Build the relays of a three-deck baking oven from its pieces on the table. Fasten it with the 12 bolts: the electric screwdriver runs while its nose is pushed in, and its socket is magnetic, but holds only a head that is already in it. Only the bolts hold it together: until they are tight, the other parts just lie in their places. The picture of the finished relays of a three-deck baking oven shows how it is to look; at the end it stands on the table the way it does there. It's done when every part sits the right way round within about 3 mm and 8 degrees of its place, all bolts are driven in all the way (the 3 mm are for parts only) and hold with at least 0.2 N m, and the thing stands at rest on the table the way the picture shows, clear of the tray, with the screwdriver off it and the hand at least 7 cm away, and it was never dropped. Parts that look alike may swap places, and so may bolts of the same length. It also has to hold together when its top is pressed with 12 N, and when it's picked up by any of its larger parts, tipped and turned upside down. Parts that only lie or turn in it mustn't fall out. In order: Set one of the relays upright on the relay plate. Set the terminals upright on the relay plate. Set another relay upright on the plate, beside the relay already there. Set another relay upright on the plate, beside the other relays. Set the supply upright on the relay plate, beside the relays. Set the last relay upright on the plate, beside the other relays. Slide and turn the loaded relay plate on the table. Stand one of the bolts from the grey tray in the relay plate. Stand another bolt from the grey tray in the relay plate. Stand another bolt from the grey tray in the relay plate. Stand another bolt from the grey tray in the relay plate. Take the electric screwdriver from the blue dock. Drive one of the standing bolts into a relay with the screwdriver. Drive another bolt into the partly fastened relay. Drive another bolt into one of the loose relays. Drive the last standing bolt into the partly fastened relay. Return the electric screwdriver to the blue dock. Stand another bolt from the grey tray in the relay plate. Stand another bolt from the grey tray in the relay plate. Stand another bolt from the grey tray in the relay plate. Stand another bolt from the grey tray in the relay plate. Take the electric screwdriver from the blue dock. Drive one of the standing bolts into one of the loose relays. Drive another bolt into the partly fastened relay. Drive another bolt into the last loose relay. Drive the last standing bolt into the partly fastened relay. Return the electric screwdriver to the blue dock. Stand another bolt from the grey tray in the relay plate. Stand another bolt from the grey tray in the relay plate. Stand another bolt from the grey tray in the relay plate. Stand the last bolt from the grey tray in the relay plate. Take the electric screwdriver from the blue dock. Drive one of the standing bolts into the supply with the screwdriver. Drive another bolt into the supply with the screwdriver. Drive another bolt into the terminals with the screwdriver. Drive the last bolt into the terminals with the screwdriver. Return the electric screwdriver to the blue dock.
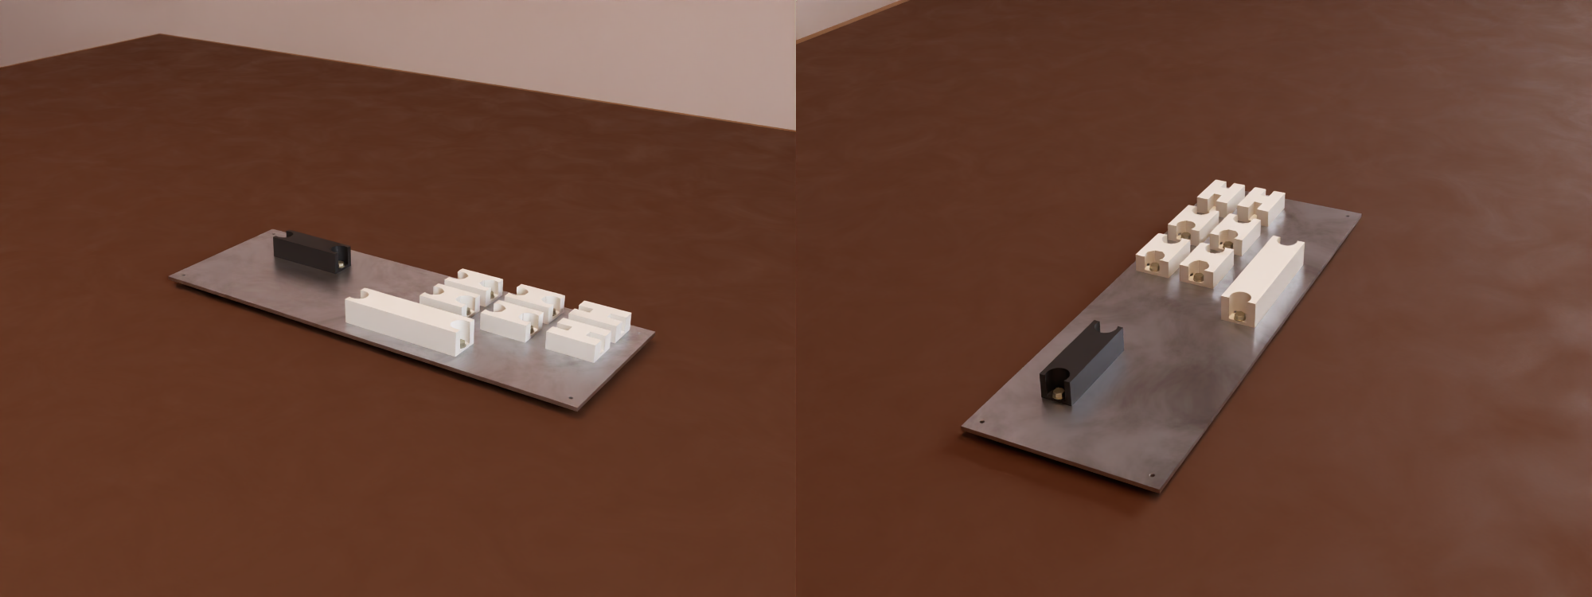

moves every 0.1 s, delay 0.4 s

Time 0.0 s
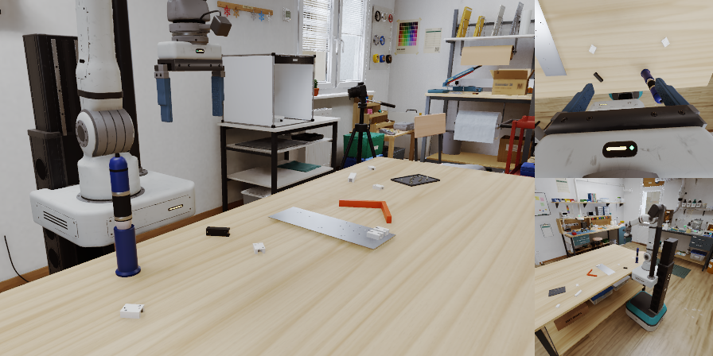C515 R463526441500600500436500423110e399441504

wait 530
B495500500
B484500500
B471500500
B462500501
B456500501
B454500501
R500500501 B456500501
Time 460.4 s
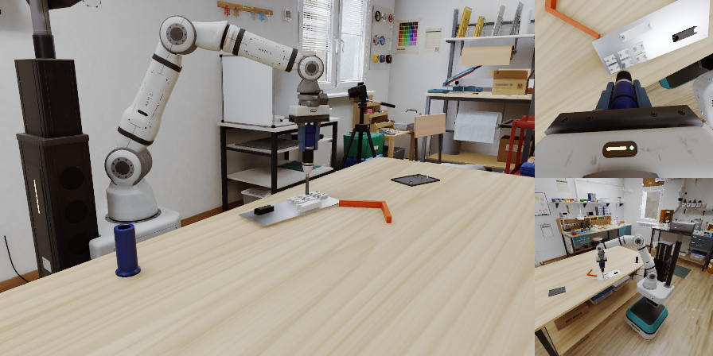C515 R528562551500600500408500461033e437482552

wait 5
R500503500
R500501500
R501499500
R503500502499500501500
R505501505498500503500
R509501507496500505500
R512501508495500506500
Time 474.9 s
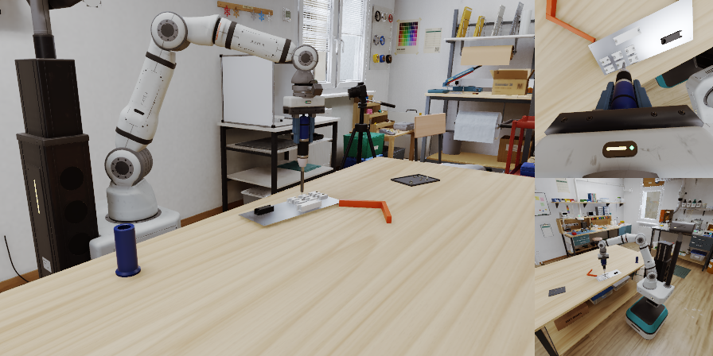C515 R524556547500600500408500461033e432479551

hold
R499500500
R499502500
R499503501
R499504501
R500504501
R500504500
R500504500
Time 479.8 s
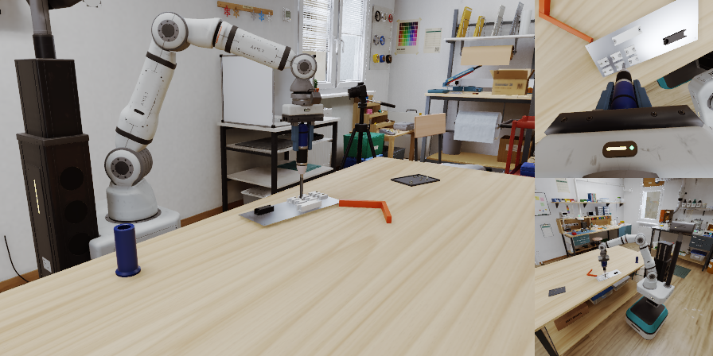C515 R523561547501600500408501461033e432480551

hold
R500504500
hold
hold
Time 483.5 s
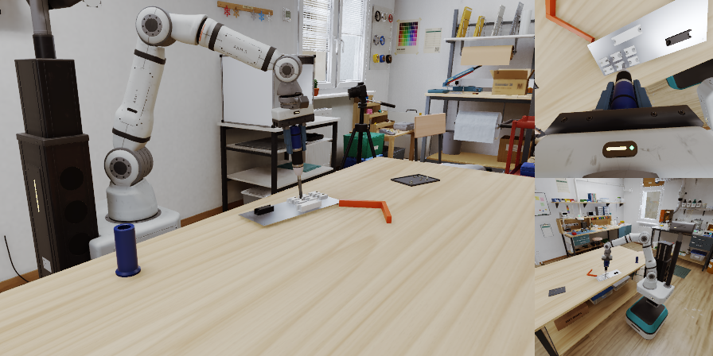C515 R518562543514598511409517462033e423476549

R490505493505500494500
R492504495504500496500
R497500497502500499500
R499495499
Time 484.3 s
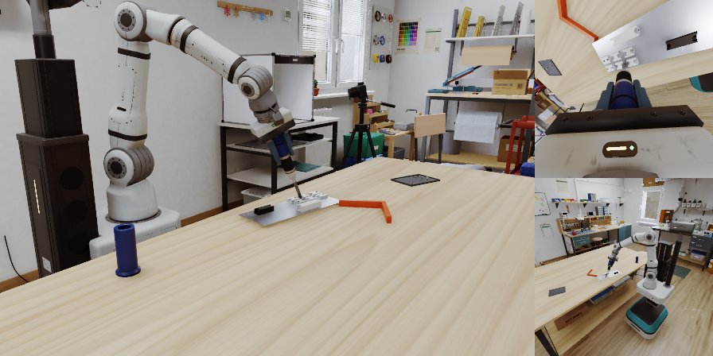C515 R510565537534590528415542468033e410473547

hold
hold
hold
hold
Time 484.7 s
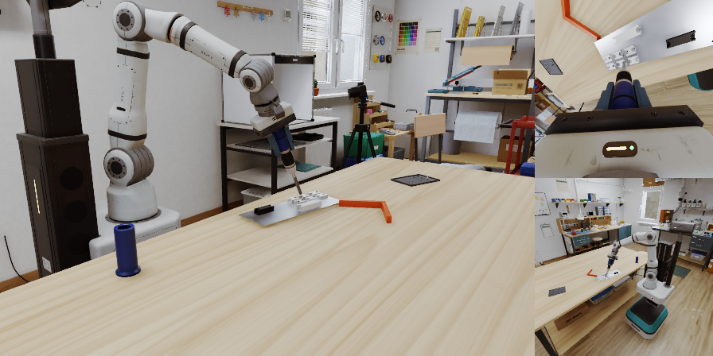C515 R510561537533590528415542468033e409473548

hold
R500498500
R502495501
R505493504499500502500
R512491509496500505500
R520490515493500507500
R529488521491500510500
R534487525490500512500
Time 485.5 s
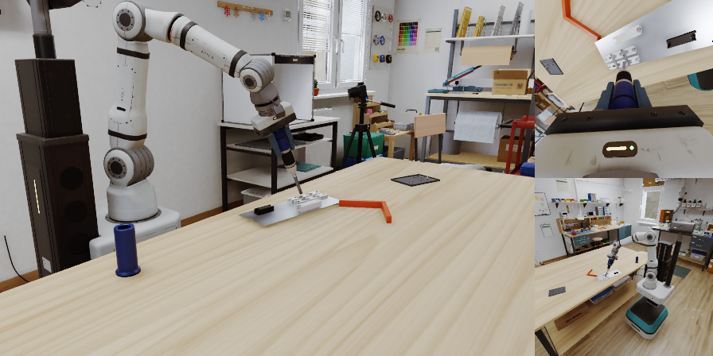C515 R511560537533590528415542468033e409473548

R535489527489500513500
R532492526489500512500
R527496523491500510500
R521500517493500508500
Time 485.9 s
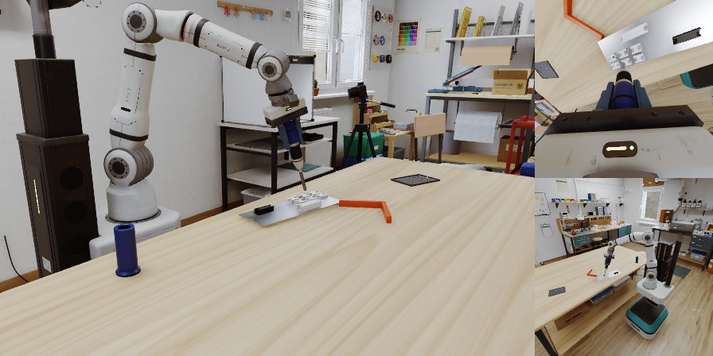C515 R518557543523595520411529465033e417475548

R513502511496500505500
R507502506
hold
R500499500500500500500
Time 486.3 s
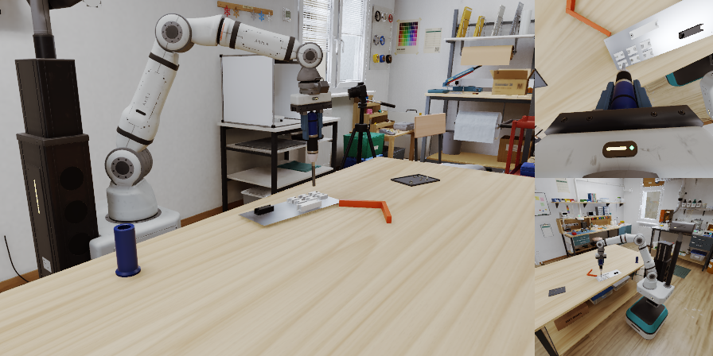C515 R532554553505600504408507462033e436481552

hold
hold
hold
hold
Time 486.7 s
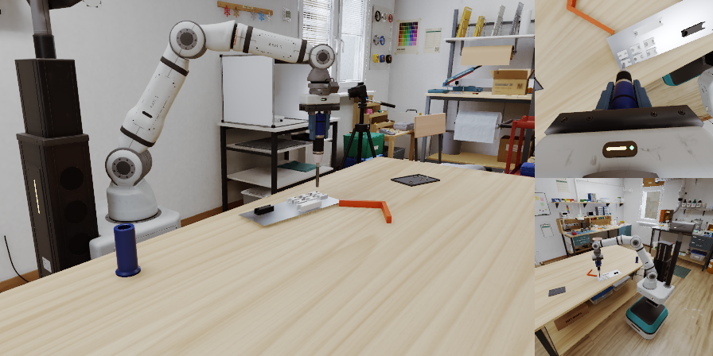C515 R536555556501600501408501462033e443485554

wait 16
R500499501
R500501502
R499504503
R499507503
R499506503
R499505502
R499502501
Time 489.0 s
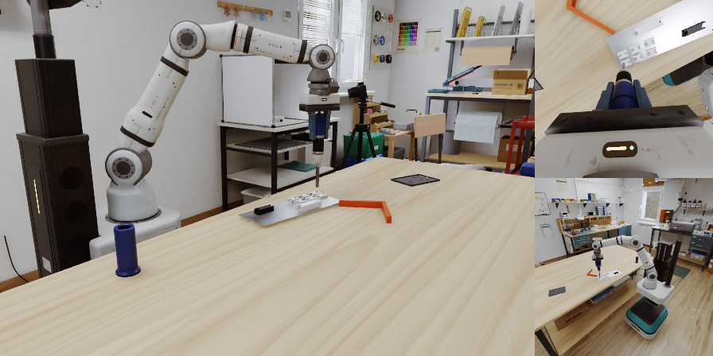C515 R536555557500600501408501462033e443485554

hold
hold
hold
hold
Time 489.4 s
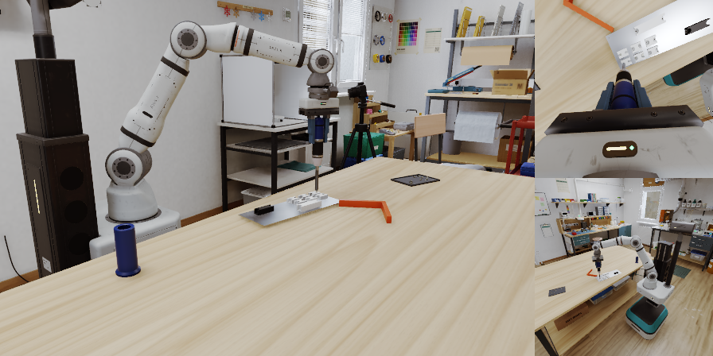C515 R536558558500600501408501462033e443485554

hold
R500499500
R500500500
R500501499
R500502499
R500501500500496500500
R500501500500484500500
R500501500500470500500
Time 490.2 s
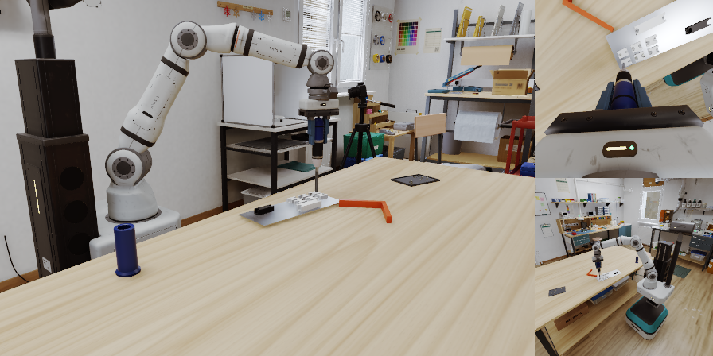C515 R536559558500600501408501462033e443485554

R500501500500460500500
R500500500499456501500
R500500501499460501500
R500500500500471500500
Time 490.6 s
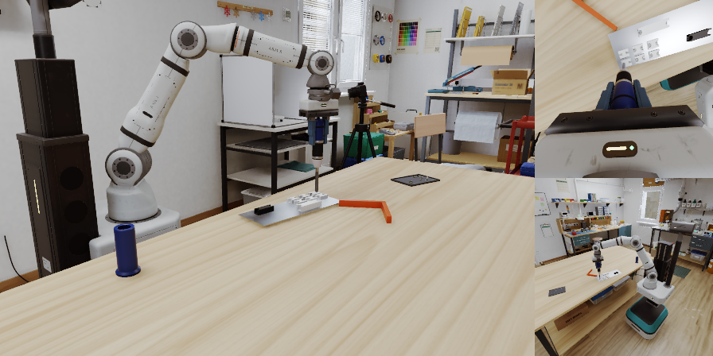C515 R536559558501600501415501448033e443485554

R500501500500496500500
R500500500500520501500
R500500500500537501500
R499499499500544500500
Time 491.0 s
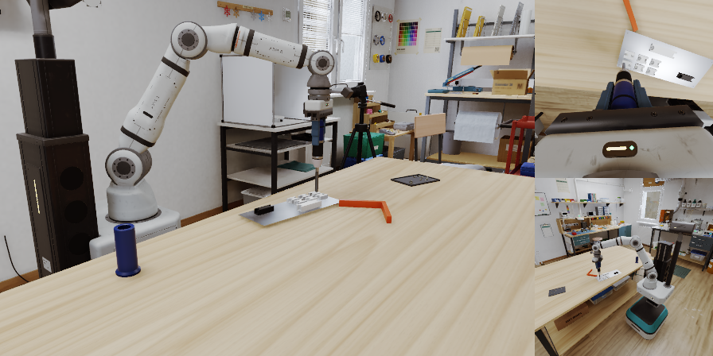C515 R536559558500600500457500410033e444485554

R499499499500542500500
R499500500500534500500
R499500500500520500500
R499500500500508500500
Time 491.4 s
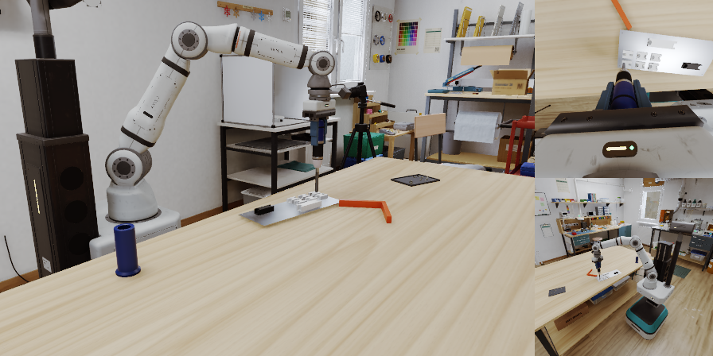C515 R536559558500600500431500428032e444485554

hold
hold
hold
hold
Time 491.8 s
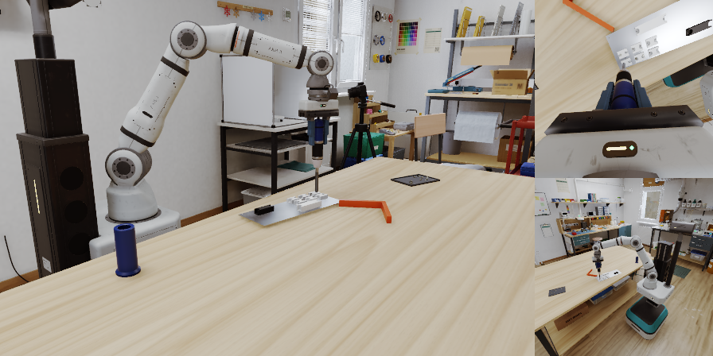C515 R536559558501600500408501461033e443485554

hold
R500499500
R500494500
R500489500
R499487499
R499490496
R498493488
R496495480
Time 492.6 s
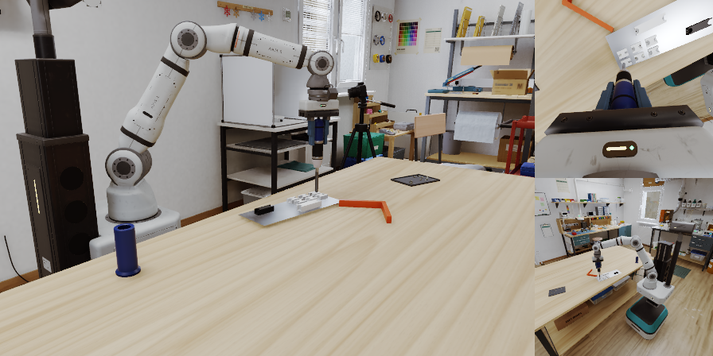C515 R536559558500600500408501462033e443485554

R493499476
R492502476
R495503482
R498502489
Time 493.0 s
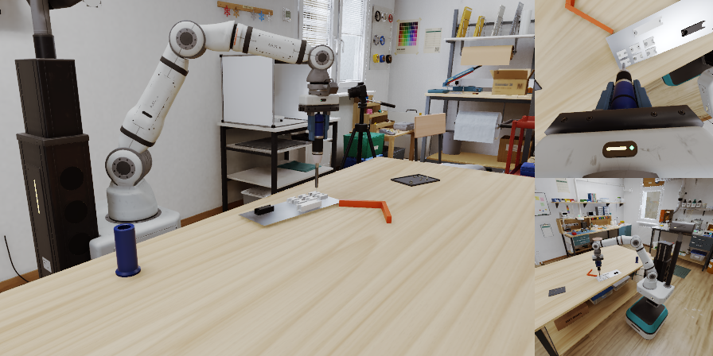C515 R535555556500600500408501462033e442484553

R499501496
hold
hold
hold
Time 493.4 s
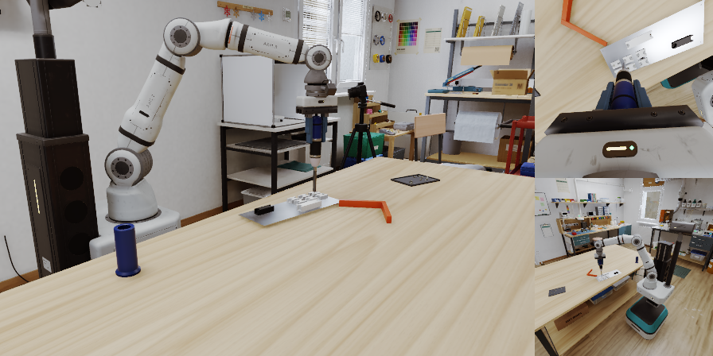C515 R533556546501600501408501462033e440483550

R500499500
hold
hold
hold
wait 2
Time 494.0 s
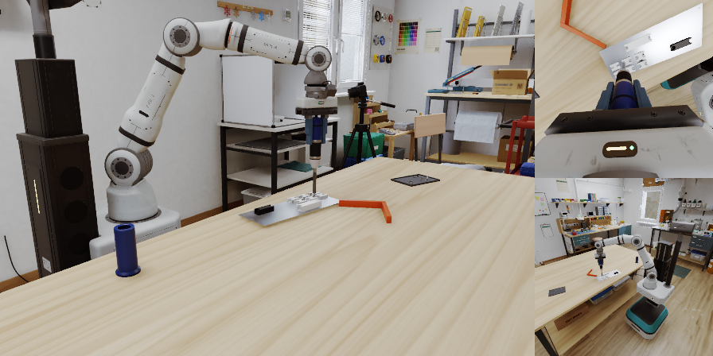C515 R532556545500600500408501462033e440483550

hold
hold
hold
hold
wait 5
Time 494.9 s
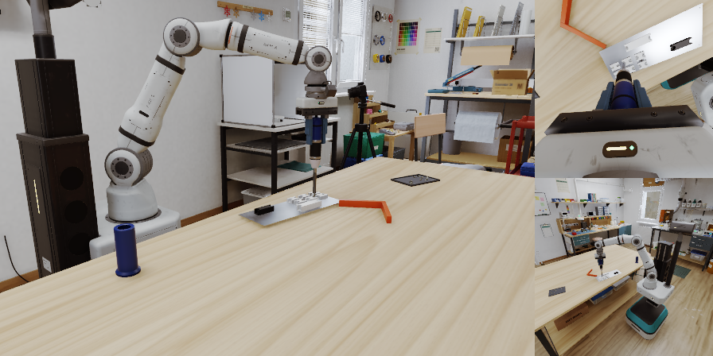C515 R533556545500600500408501462033e440483550

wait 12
R500500500
R500502500
R499503501
R499504501
R500504500
R501504499
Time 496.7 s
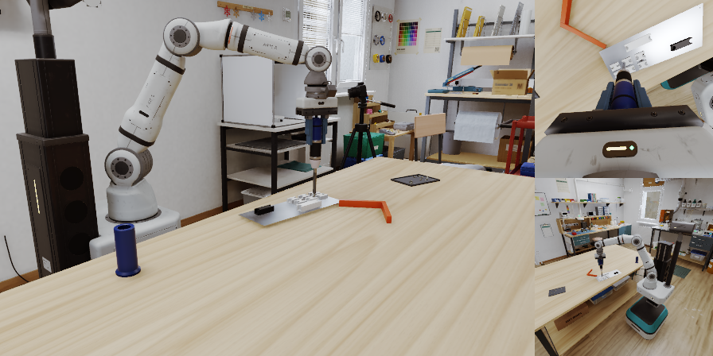C515 R533557545500600500408501462033e440483550

R500504500
R499504501
R500503500
R500501500
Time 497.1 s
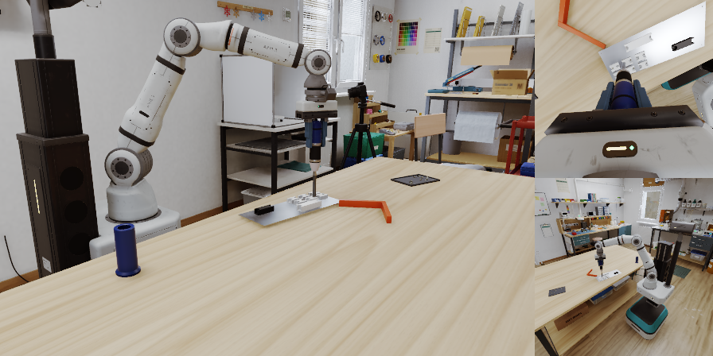C515 R533559546500600500408501462033e440483550

R500501500
R500501500500500500500
R500499500
hold
